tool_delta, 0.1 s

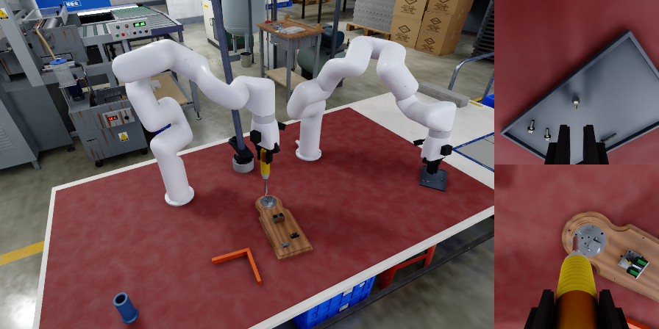R 29 624 885, 0 100 -1, 71 0 -70, 34. L 742 803 989, 6 98 -16, 95 -1 32, 10. Camera 858, -3 60 80, 100 6 0

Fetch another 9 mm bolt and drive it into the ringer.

R500500502500500500487 L503500509500500501500
